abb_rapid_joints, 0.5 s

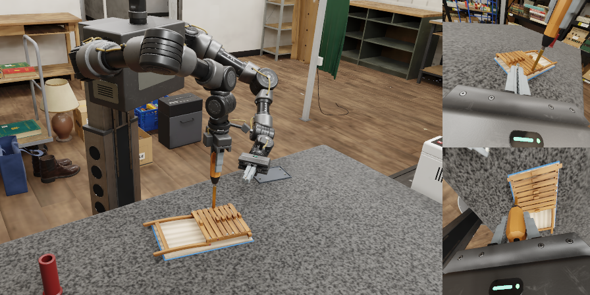R joints 109 17 -120 109 -63 10 -52, 485 -154 194, -1 -3 -100, 78 -62 1, 31. L joints 66 24 -121 81 27 19 -111, 539 -28 101, 17 -97 -16, -98 -17 0, 2. Torso joints 753. Base. Camera 1051 -1158 829, -43 79 -44, 86 50 5
T_ROB_R: MoveAbsJ [108.9,17.3,-120.4,109.3,-62.8,10.2,-52.5], vmax, fine, tool0;
T_ROB_R: g_MoveTo 31.5;
T_ROB_L: MoveAbsJ [65.7,23.9,-120.8,81.3,27.1,18.6,-110.8], vmax, fine, tool0;
T_ROB_L: g_MoveTo 2.0;
Set_torso [753.2];
Set_base [0.0,0.0,0.0];

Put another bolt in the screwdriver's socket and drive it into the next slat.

T_ROB_R: MoveAbsJ [110.6,17.8,-119.3,109.7,-63.6,12.3,-52.3], vmax, fine, tool0;
T_ROB_R: g_MoveTo 0.0;
T_ROB_L: MoveAbsJ [65.7,23.9,-120.8,81.2,27.1,18.6,-110.7], vmax, fine, tool0;
T_ROB_L: g_MoveTo 3.3;
